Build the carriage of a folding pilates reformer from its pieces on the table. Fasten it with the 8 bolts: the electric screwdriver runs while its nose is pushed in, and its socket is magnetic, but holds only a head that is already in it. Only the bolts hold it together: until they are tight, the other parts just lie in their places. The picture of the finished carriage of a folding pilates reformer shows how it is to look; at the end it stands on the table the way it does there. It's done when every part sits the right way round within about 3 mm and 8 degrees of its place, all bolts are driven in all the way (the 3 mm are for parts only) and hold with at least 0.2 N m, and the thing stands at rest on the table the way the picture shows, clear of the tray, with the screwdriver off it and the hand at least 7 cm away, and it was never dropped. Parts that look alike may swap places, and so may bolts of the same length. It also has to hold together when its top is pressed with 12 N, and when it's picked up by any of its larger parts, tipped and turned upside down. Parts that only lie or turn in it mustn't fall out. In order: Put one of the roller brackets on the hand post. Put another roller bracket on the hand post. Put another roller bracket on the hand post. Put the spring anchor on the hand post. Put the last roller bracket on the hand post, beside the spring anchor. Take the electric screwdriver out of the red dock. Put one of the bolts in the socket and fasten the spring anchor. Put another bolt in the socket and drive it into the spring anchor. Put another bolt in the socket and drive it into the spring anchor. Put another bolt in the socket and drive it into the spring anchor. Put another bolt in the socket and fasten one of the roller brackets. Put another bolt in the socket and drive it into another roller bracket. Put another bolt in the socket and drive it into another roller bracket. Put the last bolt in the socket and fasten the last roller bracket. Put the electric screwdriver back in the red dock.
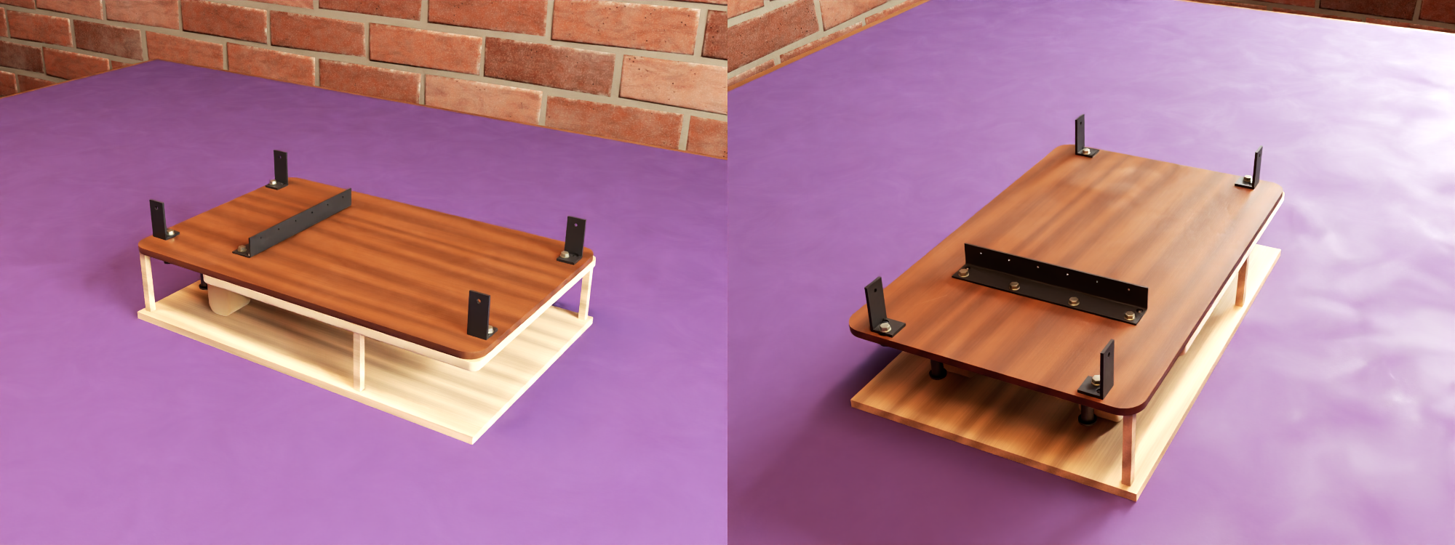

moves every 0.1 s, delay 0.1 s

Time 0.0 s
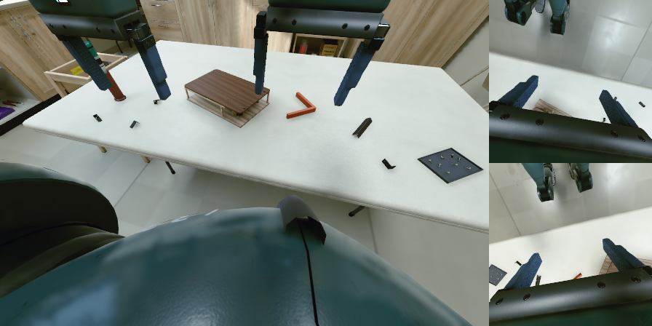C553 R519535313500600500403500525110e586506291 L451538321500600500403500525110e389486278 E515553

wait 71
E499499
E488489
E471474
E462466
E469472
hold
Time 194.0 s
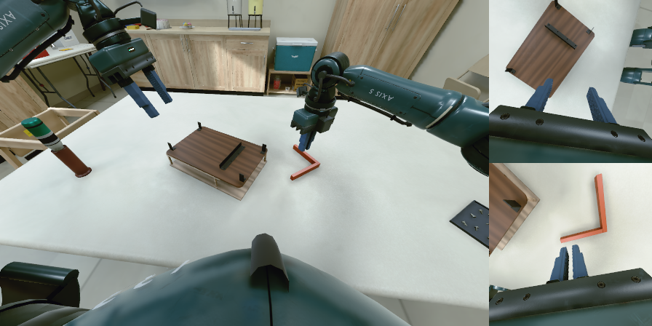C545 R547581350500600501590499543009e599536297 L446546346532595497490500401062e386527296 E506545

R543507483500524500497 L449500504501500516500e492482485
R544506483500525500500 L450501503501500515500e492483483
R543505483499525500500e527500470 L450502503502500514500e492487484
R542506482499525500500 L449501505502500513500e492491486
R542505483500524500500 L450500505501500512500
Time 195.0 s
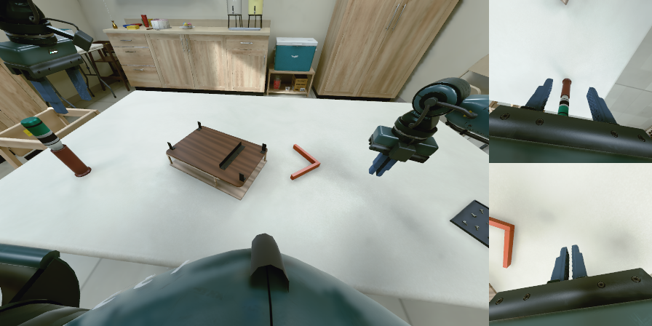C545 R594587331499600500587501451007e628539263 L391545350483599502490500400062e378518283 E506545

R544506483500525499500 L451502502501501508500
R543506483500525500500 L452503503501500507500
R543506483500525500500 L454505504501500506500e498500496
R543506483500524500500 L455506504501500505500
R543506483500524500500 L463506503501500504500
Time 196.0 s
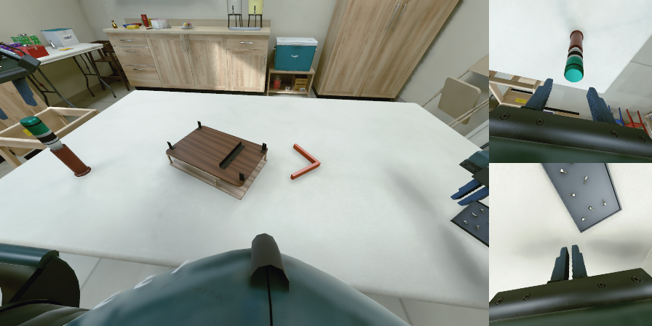C545 R643593311500600500510500401007e634539237 L350550353466594504490500401062e375521279 E506545

R539508484500523499500
R535510487500520499500
R526512491500515500500
R517514494500509500500
R508513497500504499500
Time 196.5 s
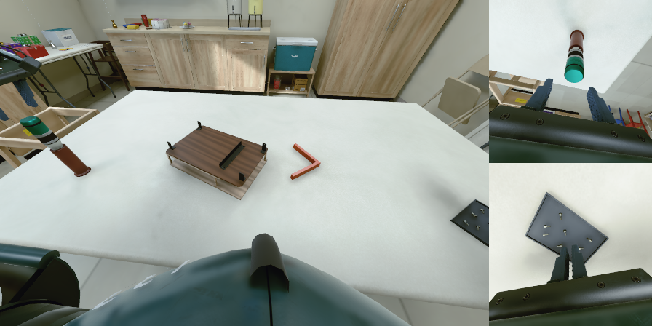C545 R663598303500600500471500404007e634539234 L350551353466594504490500401062e375521279 E506545

R502510499
R500505501
R500502501500500500500
R500500500
hold
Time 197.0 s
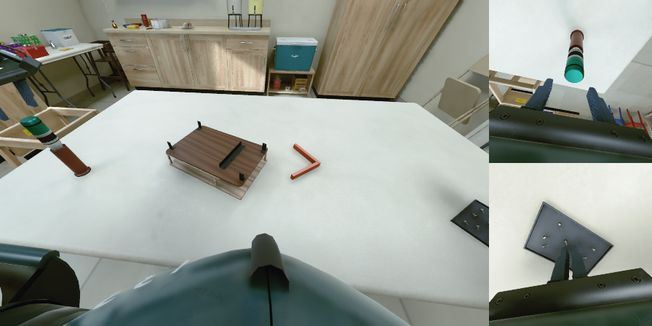C545 R665603303500600500467500405007e634540235 L350551353466594504490500401062e375521279 E506545

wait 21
L500501500
L500504500
L500508499
L500512499
L500516499
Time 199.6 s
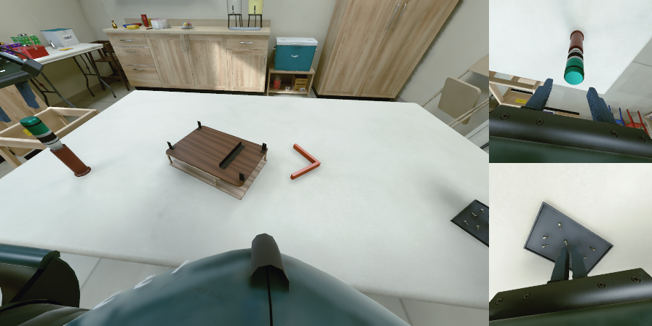C545 R665603303500600500467500405007e634540235 L350553353466594504489500401062e375522279 E506545

L500521498
L500523499
L500522499
L500521499
L500519500
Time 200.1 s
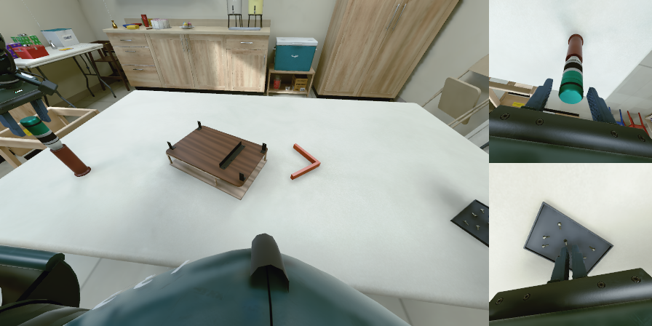C545 R665603303500600500467500405007e634540235 L350564352466594504490500401062e373526276 E506545

L499516500
L499512500
L500508499
L500505500
L500502501
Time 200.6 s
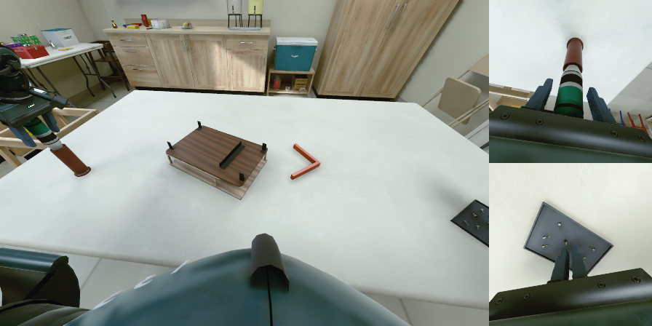C545 R665603303500600500467500405007e634540235 L350572352466594504490500401062e372528275 E506545

hold
hold
L500500500500500500460
L500500500500500500460
L500500500500500500460
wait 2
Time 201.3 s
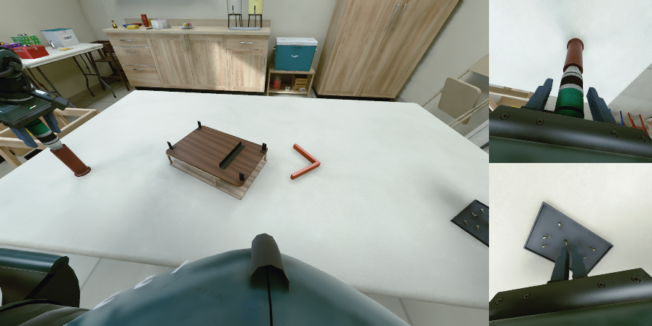C545 R665603303500600500467500405007e634540235 L350572352466594504490500401059e372528275 E506545

L500500500500500500460
L500500500500500500460
L500500500500500500463
hold
R500501501
R500502501
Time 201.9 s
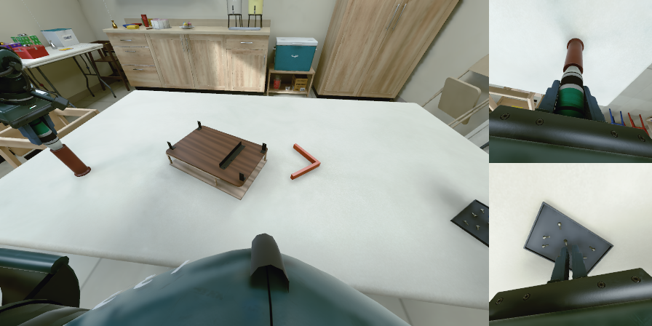C545 R665603303500600500467500405007e634540235 L350572352466594504490500401038e372528275 E506545

R501504502500501500500
R502505502
R501506503500501500500
R501506503
R500506501
